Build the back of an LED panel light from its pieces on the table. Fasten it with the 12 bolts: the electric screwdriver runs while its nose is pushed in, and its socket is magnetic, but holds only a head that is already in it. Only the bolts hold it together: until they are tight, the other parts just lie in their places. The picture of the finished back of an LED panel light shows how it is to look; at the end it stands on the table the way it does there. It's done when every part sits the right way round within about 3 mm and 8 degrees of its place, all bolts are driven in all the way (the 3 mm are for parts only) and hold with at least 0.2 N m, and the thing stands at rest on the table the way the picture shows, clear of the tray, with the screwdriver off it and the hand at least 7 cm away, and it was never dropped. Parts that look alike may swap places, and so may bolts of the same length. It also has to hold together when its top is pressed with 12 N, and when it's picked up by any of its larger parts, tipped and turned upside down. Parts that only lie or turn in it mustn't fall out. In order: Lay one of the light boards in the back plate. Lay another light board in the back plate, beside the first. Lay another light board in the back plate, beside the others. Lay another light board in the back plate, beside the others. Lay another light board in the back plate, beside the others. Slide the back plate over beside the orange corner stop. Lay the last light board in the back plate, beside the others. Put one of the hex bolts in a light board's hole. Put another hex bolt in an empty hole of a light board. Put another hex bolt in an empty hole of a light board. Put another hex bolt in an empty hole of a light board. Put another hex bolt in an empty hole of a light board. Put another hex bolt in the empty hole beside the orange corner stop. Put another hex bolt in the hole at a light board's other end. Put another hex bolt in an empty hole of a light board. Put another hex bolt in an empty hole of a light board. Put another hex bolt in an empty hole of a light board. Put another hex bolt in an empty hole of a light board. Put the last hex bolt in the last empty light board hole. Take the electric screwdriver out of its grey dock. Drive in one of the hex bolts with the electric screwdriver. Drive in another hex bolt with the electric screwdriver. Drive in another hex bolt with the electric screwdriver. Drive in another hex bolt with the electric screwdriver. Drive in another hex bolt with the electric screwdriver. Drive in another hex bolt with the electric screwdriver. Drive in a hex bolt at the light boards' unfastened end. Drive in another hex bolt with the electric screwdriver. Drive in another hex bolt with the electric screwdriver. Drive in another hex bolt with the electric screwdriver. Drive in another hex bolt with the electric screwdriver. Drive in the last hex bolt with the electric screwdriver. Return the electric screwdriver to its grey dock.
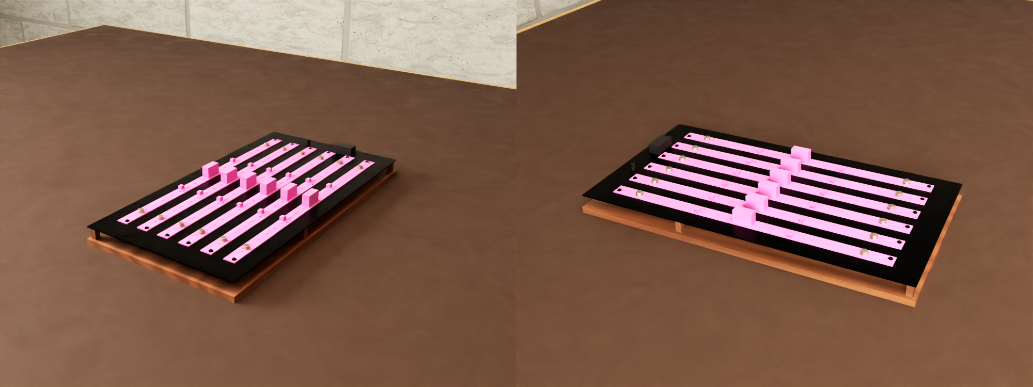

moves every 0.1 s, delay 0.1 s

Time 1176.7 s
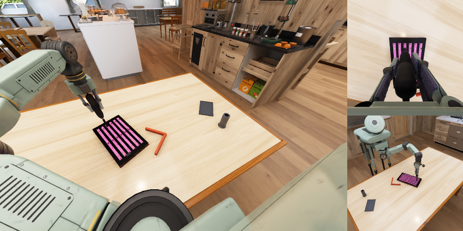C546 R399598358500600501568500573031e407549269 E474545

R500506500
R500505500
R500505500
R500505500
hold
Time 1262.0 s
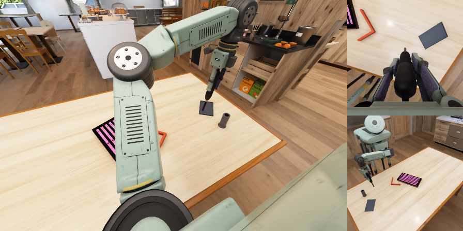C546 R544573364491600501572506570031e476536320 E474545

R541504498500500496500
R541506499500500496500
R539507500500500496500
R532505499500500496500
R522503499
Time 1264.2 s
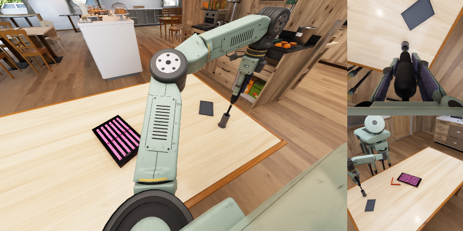C546 R571578363500600501572499569031e492540323 E474545

R500520500
R500527500e493515508
R499531500
R500530501
R500526500
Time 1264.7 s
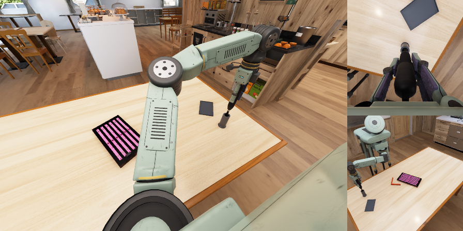C546 R570590364500600501572499569031e490546326 E474545

R500519499
R500513499
R500507499
R500503500
hold
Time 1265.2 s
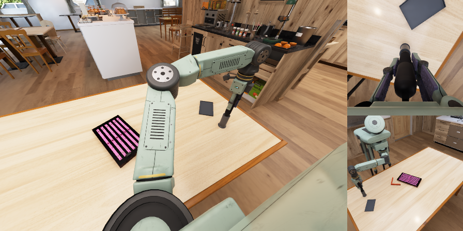C546 R571601363500600501572499569031e488550328 E474545

hold
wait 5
R500500500
R500501501
R500502501
R500499500
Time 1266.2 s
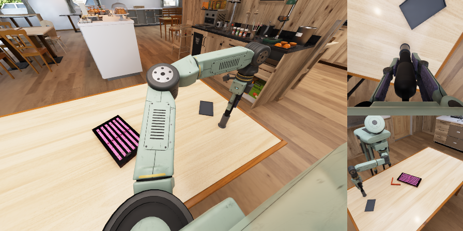C546 R571601363500600500572500569031e488550328 E474545

hold
hold
hold
hold
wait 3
R500499500500500500519
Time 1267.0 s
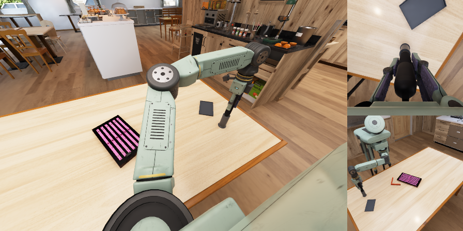C546 R571601363500600501572500569031e488550328 E474545

R500500501
hold
hold
R500500500500500500506
R500496499
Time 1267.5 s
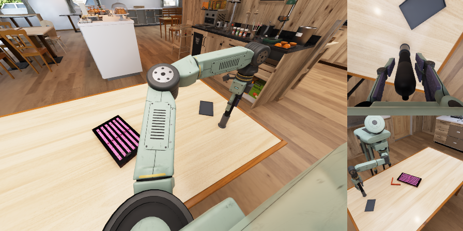C546 R571601364500600501572500569055e488550328 E474545

R500491499
R500482500
R500473500
R500466500
R501462499
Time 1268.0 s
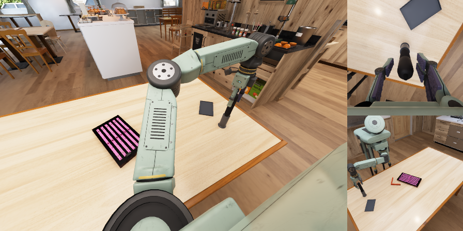C546 R571590364500600501572499570056e490546326 E474545

R501462498
R500465499
R500472500
R500480501
R500488501
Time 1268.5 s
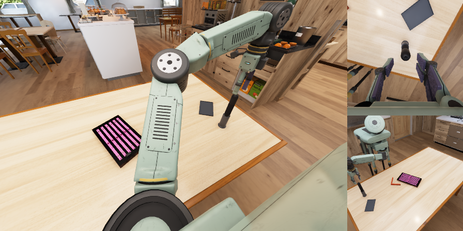C546 R571573363500600500572500569056e495539323 E474545

hold
hold
hold
hold
hold
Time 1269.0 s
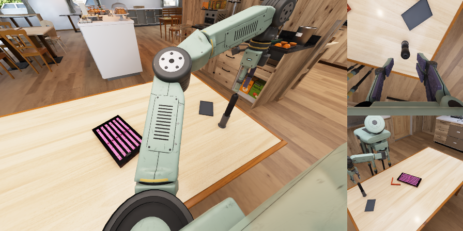C546 R571572363500600500572500569056e495538322 E474545

hold
hold
hold
hold
hold
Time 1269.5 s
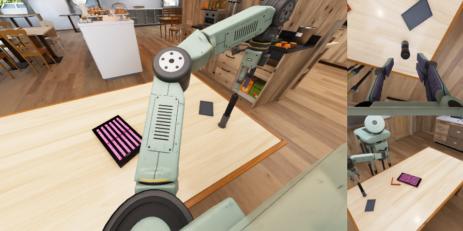C546 R571572363500600500572500569056e495538322 E474545

done
